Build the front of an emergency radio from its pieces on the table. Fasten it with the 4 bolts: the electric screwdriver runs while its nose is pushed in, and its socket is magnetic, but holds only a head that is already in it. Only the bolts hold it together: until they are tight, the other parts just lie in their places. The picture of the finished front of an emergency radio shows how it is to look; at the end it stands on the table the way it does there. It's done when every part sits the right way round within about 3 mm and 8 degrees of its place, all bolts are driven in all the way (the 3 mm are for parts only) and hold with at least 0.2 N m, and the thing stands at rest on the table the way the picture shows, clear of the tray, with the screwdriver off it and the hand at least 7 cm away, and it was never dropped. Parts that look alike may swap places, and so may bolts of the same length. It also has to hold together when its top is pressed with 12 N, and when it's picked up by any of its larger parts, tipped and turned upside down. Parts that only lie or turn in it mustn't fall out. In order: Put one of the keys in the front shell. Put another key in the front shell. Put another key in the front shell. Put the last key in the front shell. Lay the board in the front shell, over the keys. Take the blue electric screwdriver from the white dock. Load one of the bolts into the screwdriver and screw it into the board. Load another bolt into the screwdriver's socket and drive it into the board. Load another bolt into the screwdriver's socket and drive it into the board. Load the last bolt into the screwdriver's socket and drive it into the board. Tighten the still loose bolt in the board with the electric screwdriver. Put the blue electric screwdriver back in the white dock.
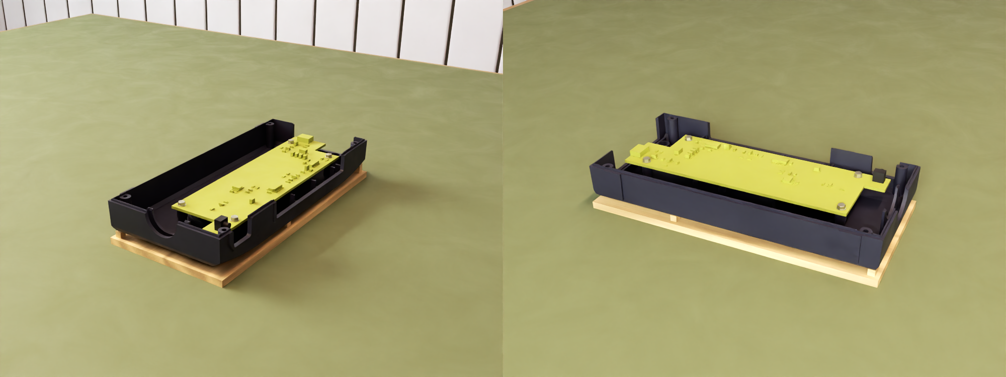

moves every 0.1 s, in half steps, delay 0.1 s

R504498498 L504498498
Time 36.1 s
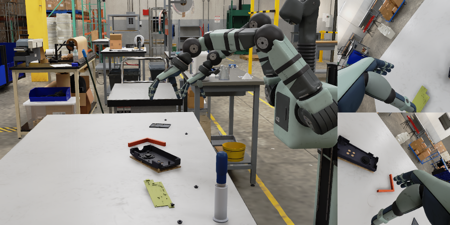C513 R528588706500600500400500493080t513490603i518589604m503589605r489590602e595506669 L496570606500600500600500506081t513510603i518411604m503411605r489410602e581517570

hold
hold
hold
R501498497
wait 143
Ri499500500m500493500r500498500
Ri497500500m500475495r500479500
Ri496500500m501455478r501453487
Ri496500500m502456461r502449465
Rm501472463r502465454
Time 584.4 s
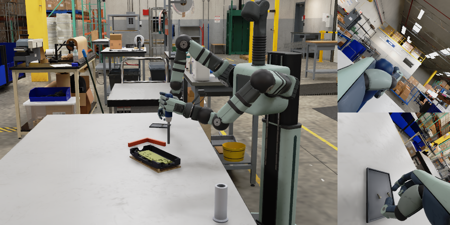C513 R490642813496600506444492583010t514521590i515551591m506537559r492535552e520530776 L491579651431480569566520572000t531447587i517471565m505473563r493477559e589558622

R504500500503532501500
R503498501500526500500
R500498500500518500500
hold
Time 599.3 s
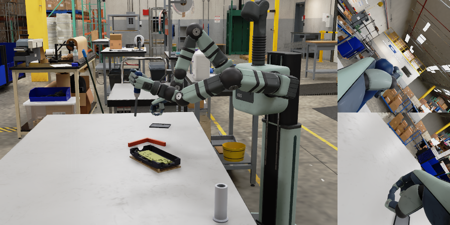C513 R482627775492600501402492519000t514532590i516543592m505537553r492536547e534515774 L457558685429461559560512579000t531446586i516471565m505473563r493477559e563560649

R495486462500468500500 L479496526503498501500
R495484462500468500500 L483502520503498501500
R495484462500466500500 L487506515503498501500
R494484461498466501500 L491506513503498501500
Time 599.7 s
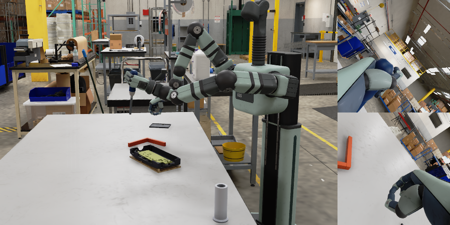C513 R480624767492600500400492495000t514533590i516543592m505537553r492536547e536514779 L451557690429459557559511580000t531447587i516471565m505473563r493477559e559563656

R496486460498468501500 L493506512
R496486460500468500500 L497510508
R496486460501466502500 L502512504500500500500t497489493
R495486458501466502500 L504510498
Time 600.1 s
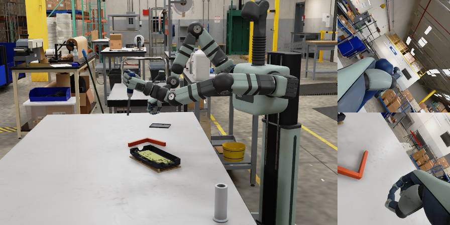C513 R478622758492600497405492471000t514533590i516543592m505537553r492536547e536514784 L449560693429458556558510581000t531447587i516471565m505473563r493477559e557566660

R496488460503468501500 L503510501
R496488460503468501500 L503508501
R496488460504468503500 L504504500t497489492
R497488462504468505500 L504502498
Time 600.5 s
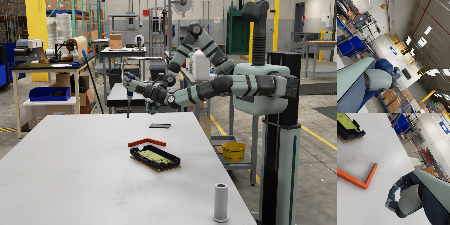C513 R477619750492600497415492448000t514532590i516543592m505537553r492536547e535515785 L449562693429457556558510581000t531447587i516471565m505473563r493477559e557568661

R499488462508470507500 L504502498
R499488465510474511500
R499488465511476514500
R500490469514476515500
